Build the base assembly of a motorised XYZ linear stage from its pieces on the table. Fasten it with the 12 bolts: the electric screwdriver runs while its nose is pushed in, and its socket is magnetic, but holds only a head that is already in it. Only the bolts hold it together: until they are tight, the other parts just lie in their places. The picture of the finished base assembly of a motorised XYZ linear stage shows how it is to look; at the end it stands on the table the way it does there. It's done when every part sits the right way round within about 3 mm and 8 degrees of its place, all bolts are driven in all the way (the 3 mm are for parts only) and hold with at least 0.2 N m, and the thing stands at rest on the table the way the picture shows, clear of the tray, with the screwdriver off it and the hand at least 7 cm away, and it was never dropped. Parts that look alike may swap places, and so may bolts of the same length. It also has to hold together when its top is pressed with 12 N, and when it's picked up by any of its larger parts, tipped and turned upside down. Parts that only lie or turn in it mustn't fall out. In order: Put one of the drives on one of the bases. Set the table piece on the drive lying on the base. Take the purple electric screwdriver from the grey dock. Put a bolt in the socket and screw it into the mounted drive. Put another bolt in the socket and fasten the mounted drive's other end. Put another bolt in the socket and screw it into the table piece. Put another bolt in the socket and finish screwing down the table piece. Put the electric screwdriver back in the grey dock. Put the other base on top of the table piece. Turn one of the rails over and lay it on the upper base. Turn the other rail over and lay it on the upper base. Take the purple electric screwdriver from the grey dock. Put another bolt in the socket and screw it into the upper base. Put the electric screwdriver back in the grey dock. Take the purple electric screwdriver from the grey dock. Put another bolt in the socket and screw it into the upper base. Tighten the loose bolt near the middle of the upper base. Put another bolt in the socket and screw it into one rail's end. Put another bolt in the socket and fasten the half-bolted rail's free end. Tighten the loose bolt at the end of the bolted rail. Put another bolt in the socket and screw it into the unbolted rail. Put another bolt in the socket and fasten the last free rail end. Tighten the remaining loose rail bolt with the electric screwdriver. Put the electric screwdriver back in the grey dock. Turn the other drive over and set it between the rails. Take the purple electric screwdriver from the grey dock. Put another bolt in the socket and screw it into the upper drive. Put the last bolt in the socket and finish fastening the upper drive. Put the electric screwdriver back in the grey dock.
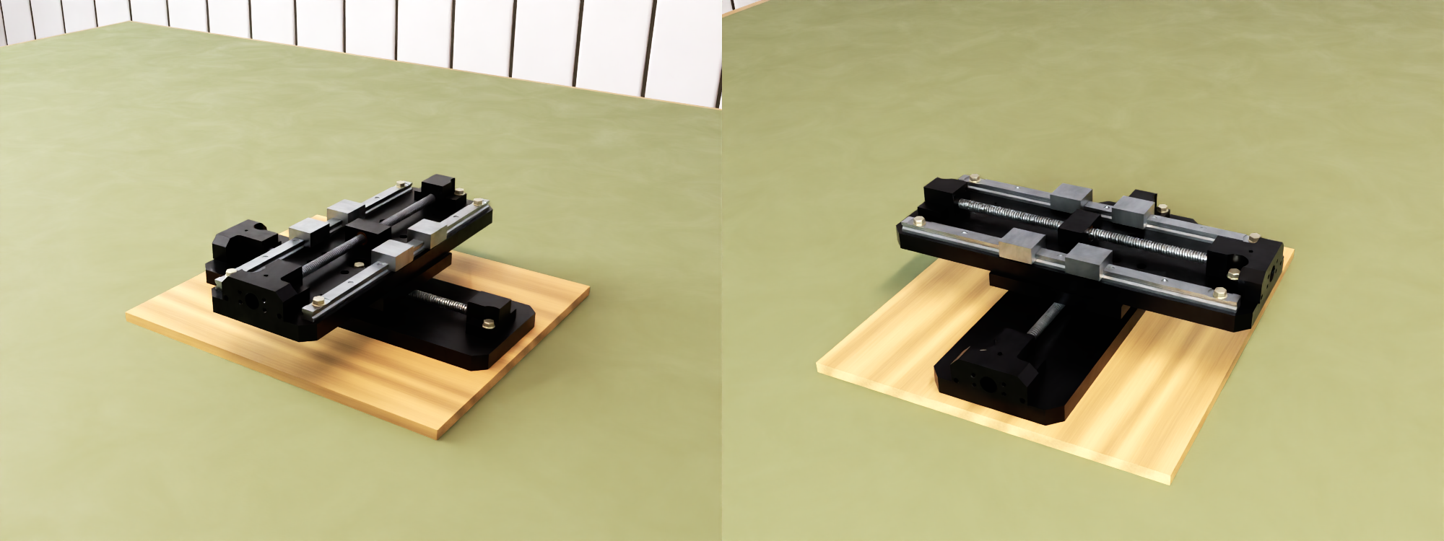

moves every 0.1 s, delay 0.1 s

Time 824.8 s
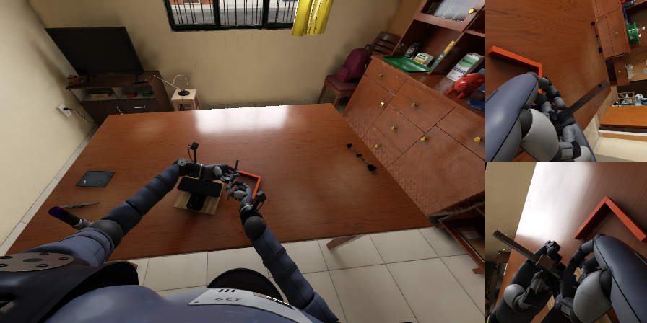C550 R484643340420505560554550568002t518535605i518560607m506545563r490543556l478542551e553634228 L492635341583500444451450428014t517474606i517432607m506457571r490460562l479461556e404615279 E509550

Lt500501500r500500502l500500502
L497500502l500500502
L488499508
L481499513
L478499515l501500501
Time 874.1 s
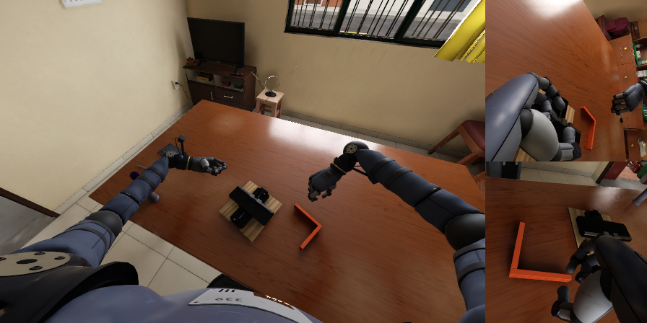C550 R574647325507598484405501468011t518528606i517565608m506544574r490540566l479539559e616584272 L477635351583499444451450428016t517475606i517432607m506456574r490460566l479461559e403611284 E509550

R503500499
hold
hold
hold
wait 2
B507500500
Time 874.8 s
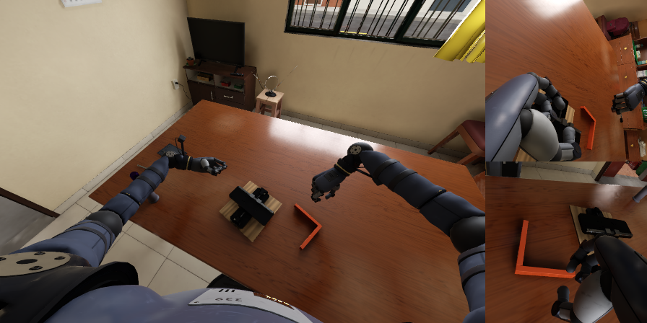C550 R577647325507598484405502469011t518528606i517565608m506544574r490540566l479539559e617583271 L477635351583499444451450428016t517475606i517432607m506456574r490460566l479461559e403611284 E509550

B522500500
B536500502
R499503507 L499503505 B541500506
R496503507 L496503504499499500500 B537501506
R496499501500499500500 L495500499 B524501505
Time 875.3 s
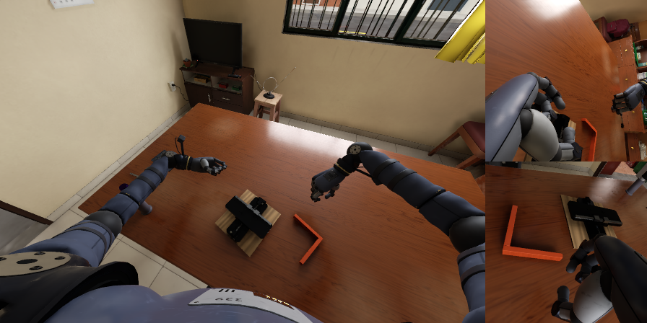C550 R576647325507598484405502469011t518528606i517565608m506544574r490540566l479539559e616583271 L477635350583499444451450428016t517475606i517432607m506456574r490460566l479461559e403611283 E509550

L497497495
R501497492501500500500 L501496493501501500500
R503497490501501500500 L504496493
R504499496 L506498499
R503503502499501500500
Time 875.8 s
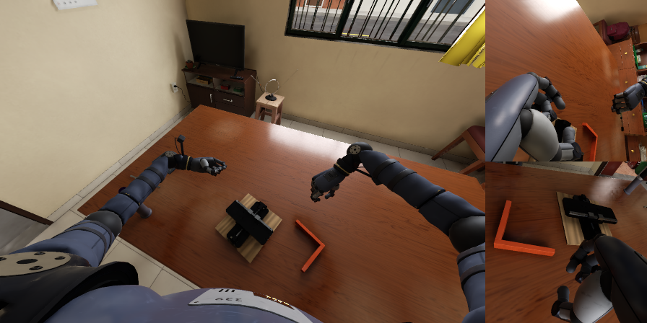C549 R576647325507599484405502469011t518528606i517565608m506544574r490540566l479539559e617584273 L477634351583499444451451428016t517475606i517432607m506456574r490460566l479461559e403611286 E509550

R501502503
R499499500500500500500
hold
R499499499 L499499498
hold
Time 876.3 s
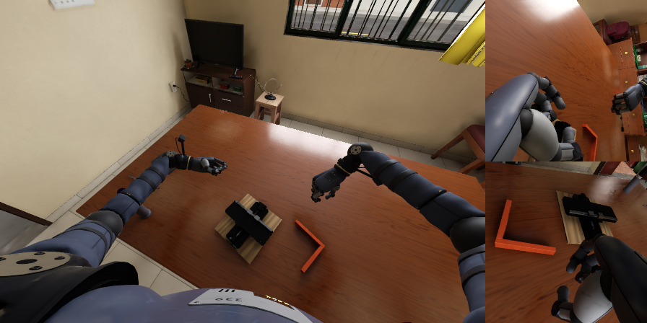C550 R577647325507598484405502470011t518528606i517565608m506544574r490540566l479539559e617584271 L478635351583499444451450428016t517475606i517432607m506456574r490460566l479461559e403611284 E509550

B500500500
R500500500 L501500501
hold
hold
hold
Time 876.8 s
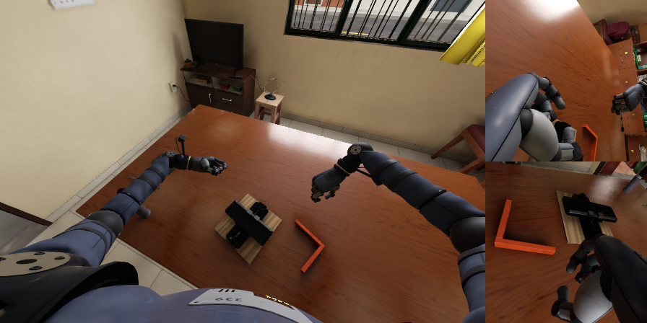C550 R576647325507598484405502470011t518528606i517565608m506544574r490540566l479539559e617584271 L478635351583499444451450428016t517475606i517432607m506456574r490460566l479461559e403611284 E509550

hold
hold
hold
L492501500502500502500
L473504503507502507500
L457508506511503512500t500499500
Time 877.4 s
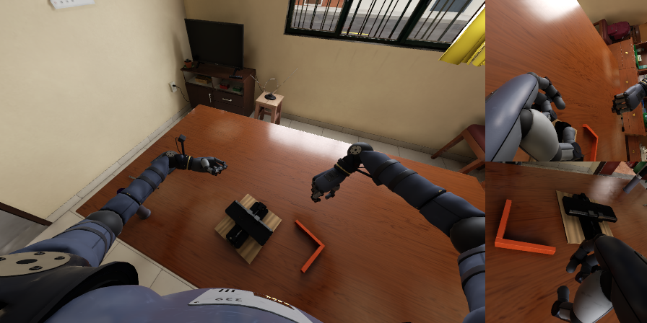C550 R576647324507598483405502470011t518528606i517565608m506544574r490540566l479539559e617584271 L477635351583501444452450428016t517475606i517432607m506456574r490460566l479461559e403611284 E509550

L451510507512503514500
L451511506513503514500
L452509505513503514500
L453509504513503513500
L453509505513503513500
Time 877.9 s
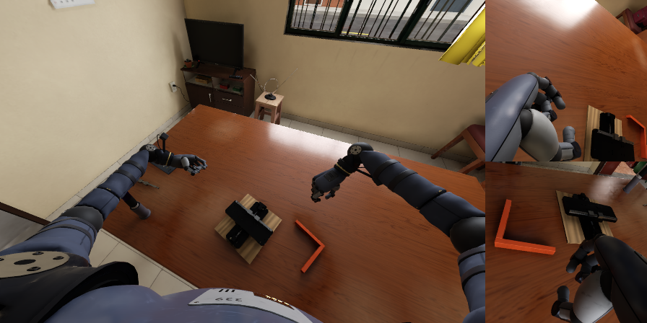C550 R576647324507598483405502470011t518528606i517565608m506544574r490540566l479539559e617584271 L452641354576533444459456420015t517474606i517432607m506456574r490460566l479461559e393603284 E509550

L452510505513503513500
L451508504514503513500e482484494
L450507503514502514500
L450504504514502514500
L451503505514503513500
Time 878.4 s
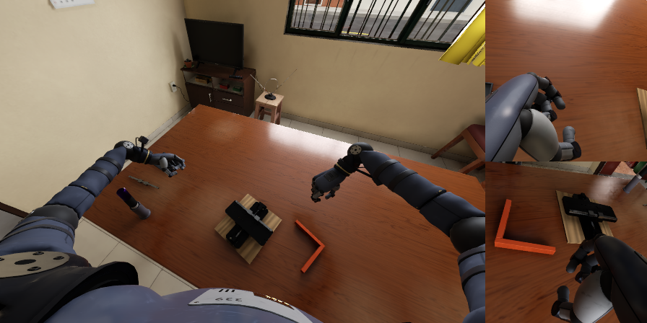C550 R576647324507598483405502470011t518528606i517565608m506544574r490540566l479539559e617583271 L425647356561563452465468412015t517474606i517432607m506456574r490460566l479461559e384595280 E509550

L452503505514503513500
L452505505514503512500
L452510504514503512500
L454514503514503512500
L456518504514503512500
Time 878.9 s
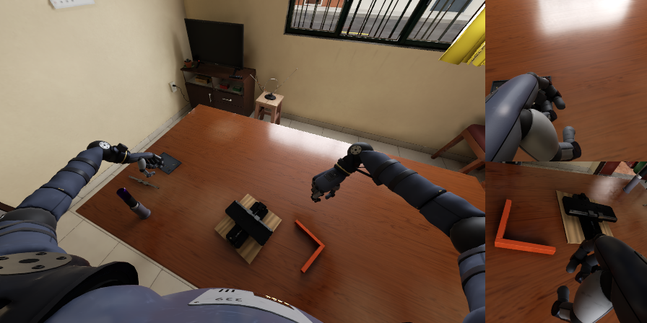C550 R576647324507598483405502470011t518528606i517565608m506544574r490540566l479539559e617583271 L398651359542585469466484408015t517474606i517432607m506456574r490460566l479461559e379591276 E509550

L458521504513502511500
L463520504512502510500
L470516503510502508500
L479511501507501505500
L488506500504500503500
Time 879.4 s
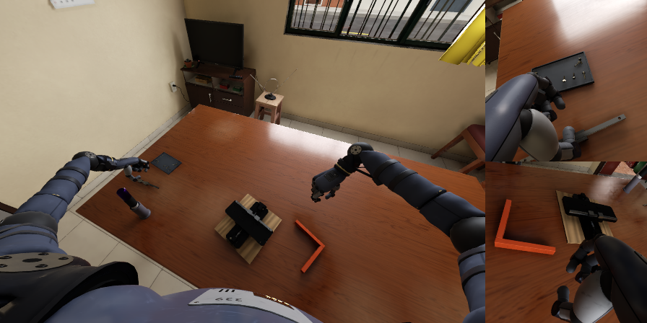C550 R576647324507598484405502470011t518528606i517565608m506544574r490540566l479539559e617583271 L378660362525596487463497407015t517474606i517432607m506456574r490460566l479461559e380593275 E509550

L495502500
L499500500500500501500
hold
hold
hold
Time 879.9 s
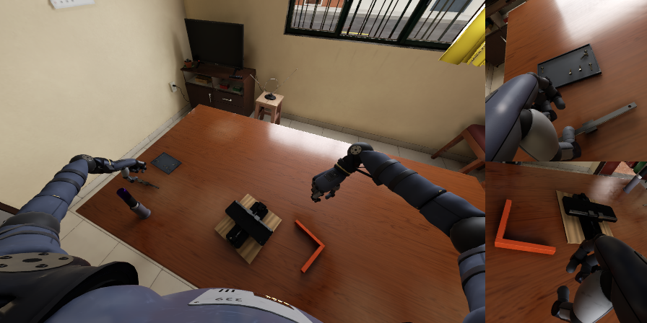C550 R576647324507598483405502470011t518528606i517565608m506544574r490540566l479539559e617583271 L373663362521597492463500407015t517474606i517432607m506456574r490460566l479461559e380593275 E509550

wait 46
L500501500
L494508499502500504500
L488516498504500508500
L488519498503500508500
L492517499502500506500
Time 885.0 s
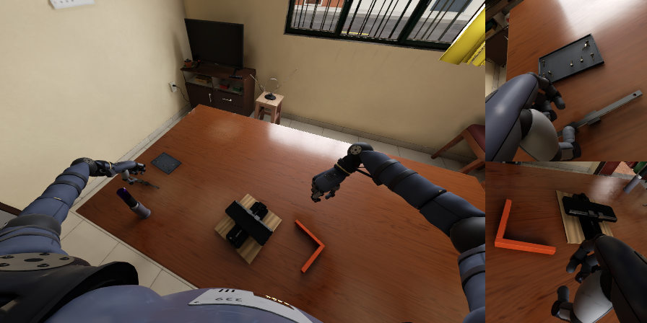C550 R576647324507598484405502470011t518528606i517565608m506544574r490540566l479539559e617583271 L369667362514599495463500407015t517474606i517432607m506456574r490460566l479461559e380594275 E509550

L496514499
L498510499501500501500
L500508499
L500508499
L500506500
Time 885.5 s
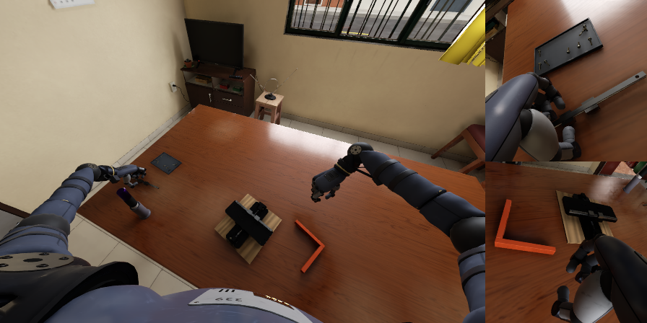C550 R576647324507598483405502470011t518528606i517565608m506544574r490540566l479539559e617583271 L368673361510599496463500407015t517474606i517432607m506456574r490460566l479461559e383597276 E509550

hold
hold
hold
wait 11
L500501500
hold
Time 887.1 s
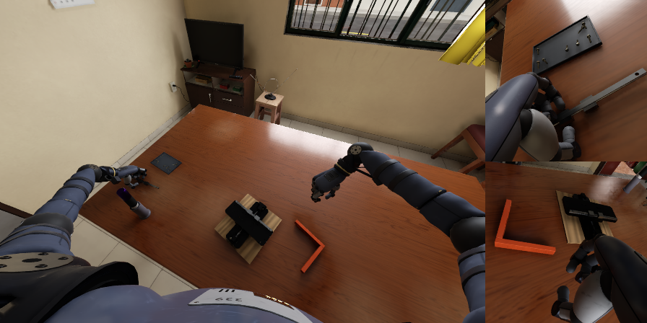C550 R576647324507598483405502470011t518528606i517565608m506544574r490540566l479539559e617583271 L368675361510599496463500407015t517474606i517432607m506456574r490460566l479461559e384597277 E509550

L501501500
hold
Lt501495499i501505499m500500499r500500499l500500499
L500501499t501490497i501509496m500500497r500500497l500500497
Lt501487496i502512495
Lt501490497m500500497r500500497l501500497
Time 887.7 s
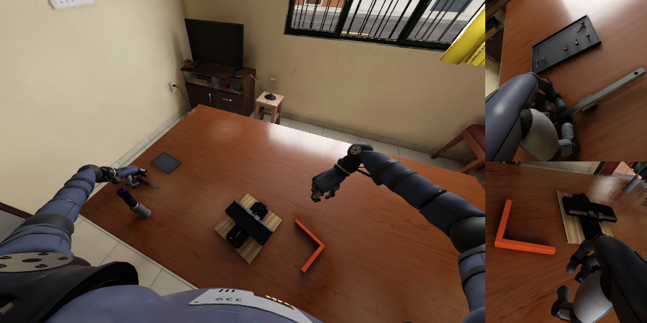C550 R576647324507598483405502470011t518528606i517565608m506544574r490540566l479539559e617583271 L368675361510599496463500407006t518468604i518438605m506456572r490460564l479461558e384598277 E509550

L500500500t501494499i501505499m500500497r500500497l501500498
L500501500t501495499m500500497l500500498
Lt500497499i500504499m500500497r500500497l500500498
L500502500t500499499i500502500m500500497l500500498
Lt500501500i500500501m500500497r500499497l500499498
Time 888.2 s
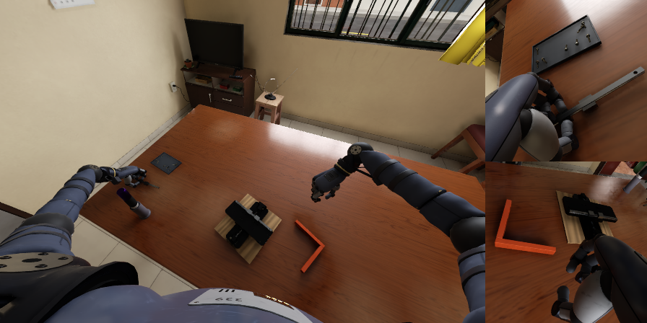C550 R576647324507598484405502470011t518528606i517565608m506544574r490540566l479539559e617583271 L368675361510599496463500407004t518466605i518439606m506456568r490460560l479460554e384598277 E509550

L500502500t500502501i500499501
Lr500498499
Lt500499500i500501500m500500501r499499501l500500501
Lt500495498i501505498
Lt500491496i501508496m500499500r500499500l500499500
Lm500499498r500499498l500499498
L500502500t501489496i502510496
Lm500500498r500499498
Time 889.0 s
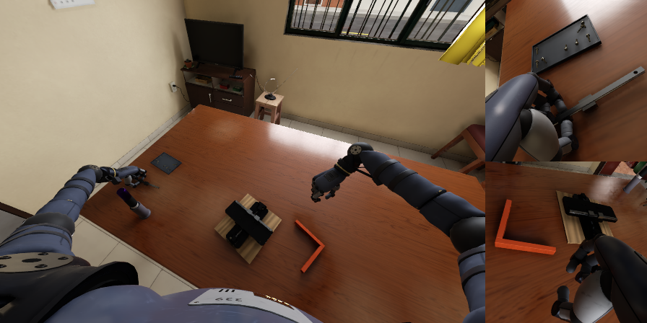C550 R576647325507598484405502470011t518528606i517565608m506544574r490540566l479539559e617584271 L368675361510599496463500407004t518466605i518439606m506455564r490458558l478459552e384598277 E509550

Li502511496
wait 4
Lt501489495
hold
Le515516501
hold
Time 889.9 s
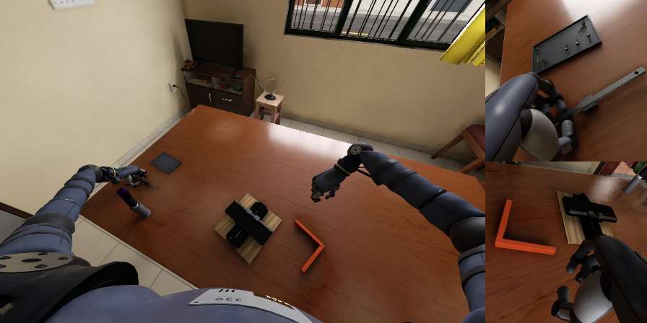C550 R576647325507598484405502470011t518528606i517565608m506544574r490540566l479539559e617584271 L367675362510599497463501407004t518466605i519439607m506455563r490457556l478459551e384598277 E509550

L500499498
L500493498
L500486499
L499480500t501488494i502512494
L500482500t501487494
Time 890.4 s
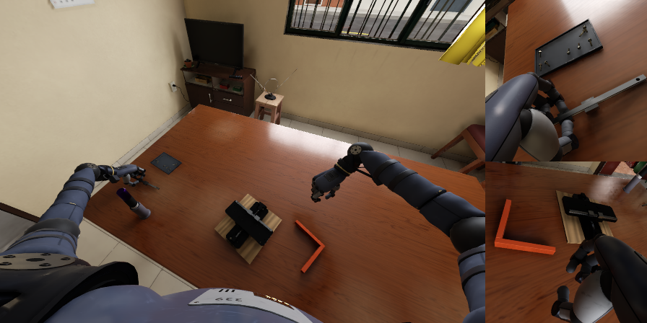C550 R576647324507598483405502470011t518528606i517565608m506544574r490540566l479539559e617584271 L368671361510599496463500407004t518466606i519440608m506455563r490457556l478459551e386601275 E509550

L500488500
L500495500i501512493
hold
hold
hold
